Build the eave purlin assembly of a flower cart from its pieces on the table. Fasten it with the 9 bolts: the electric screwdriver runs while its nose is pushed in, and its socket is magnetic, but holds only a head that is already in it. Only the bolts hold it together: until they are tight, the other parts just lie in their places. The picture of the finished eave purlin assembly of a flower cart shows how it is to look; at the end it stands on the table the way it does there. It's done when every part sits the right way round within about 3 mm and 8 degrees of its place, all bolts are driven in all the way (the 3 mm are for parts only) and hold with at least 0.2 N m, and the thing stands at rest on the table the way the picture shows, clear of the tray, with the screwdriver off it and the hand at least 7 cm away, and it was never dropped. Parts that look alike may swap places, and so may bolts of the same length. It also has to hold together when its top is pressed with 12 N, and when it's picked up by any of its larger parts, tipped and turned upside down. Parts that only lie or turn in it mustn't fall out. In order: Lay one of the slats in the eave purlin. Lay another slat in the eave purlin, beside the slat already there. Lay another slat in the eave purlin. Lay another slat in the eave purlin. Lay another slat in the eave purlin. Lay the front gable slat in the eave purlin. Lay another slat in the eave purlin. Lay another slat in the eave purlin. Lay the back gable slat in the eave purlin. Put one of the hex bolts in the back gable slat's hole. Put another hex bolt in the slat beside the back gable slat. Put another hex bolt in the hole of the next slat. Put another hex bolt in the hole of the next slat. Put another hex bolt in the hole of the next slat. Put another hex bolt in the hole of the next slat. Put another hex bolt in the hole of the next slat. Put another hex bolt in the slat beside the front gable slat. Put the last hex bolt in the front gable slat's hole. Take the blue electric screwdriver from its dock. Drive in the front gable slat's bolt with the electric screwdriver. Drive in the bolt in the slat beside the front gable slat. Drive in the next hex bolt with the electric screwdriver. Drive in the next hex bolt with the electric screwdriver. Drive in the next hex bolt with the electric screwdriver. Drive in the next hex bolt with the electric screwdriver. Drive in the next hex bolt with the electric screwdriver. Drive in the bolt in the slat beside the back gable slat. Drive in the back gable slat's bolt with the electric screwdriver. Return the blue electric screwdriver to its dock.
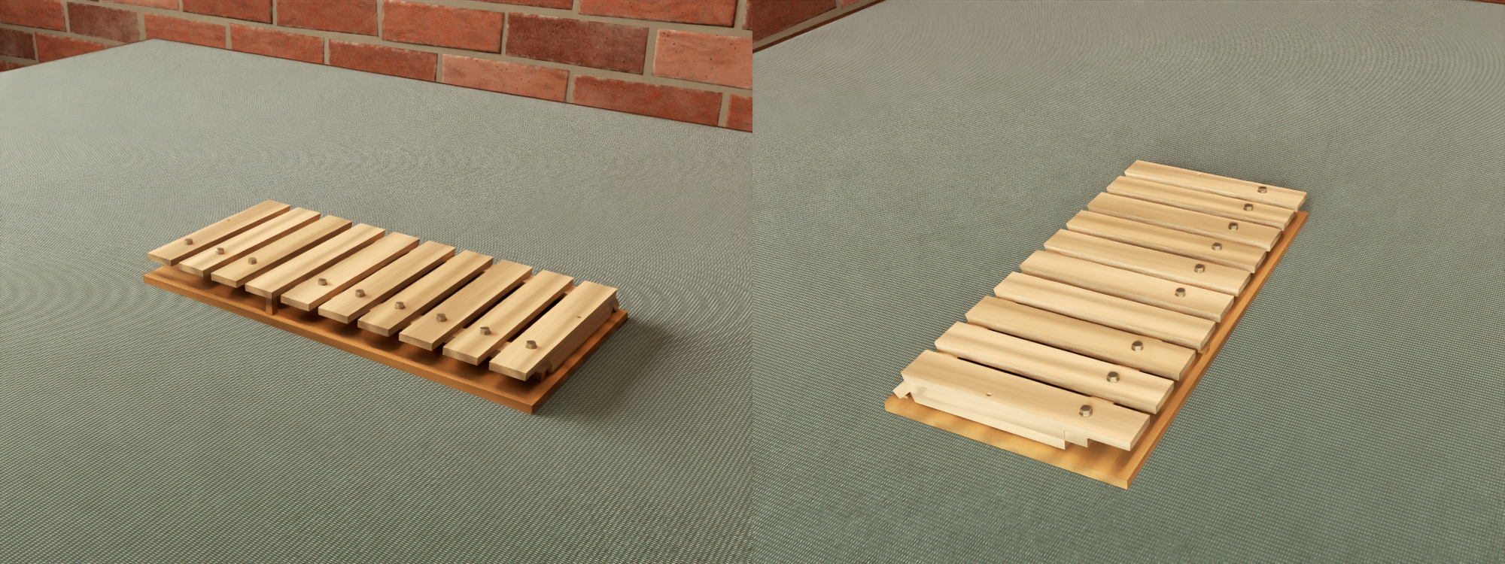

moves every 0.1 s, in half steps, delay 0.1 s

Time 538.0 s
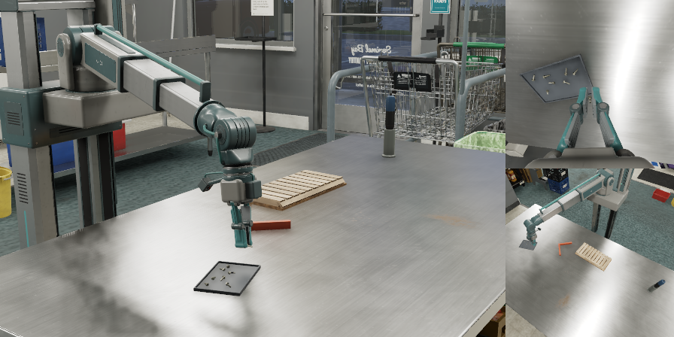C514 R492630606507598481549513586006e474570633

R508486635456426508500
R510490636455428511500
R509492638454430513500
R509492638452430517500
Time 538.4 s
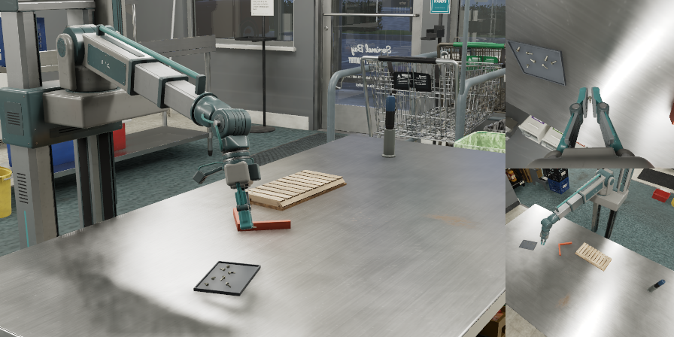C514 R493628628515591462511536593006e469570664

R509494638452432521500
R510494634450434525500
R513494633448436528500
R513492633448440530500
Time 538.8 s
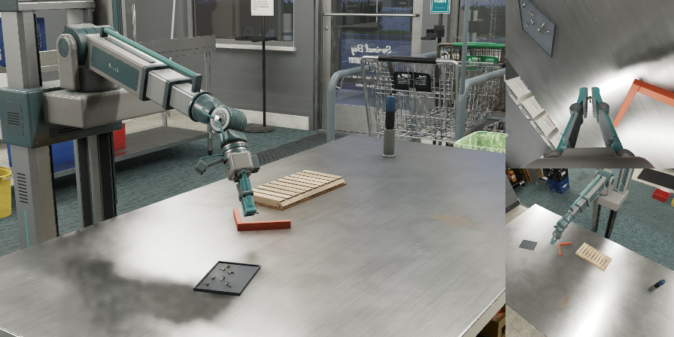C514 R494627650522581445472559576006e465573693

R512492635446442534500
R512494635445444536500
R510496634443446539500
R509500633442450541500
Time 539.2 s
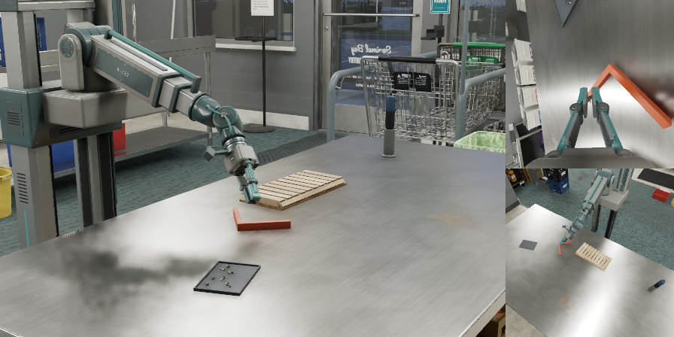C514 R496626671528567431440568542006e461578720

R505502631441454543500
R507502632440458546500
R509502633439462548500
R512504635440464551500
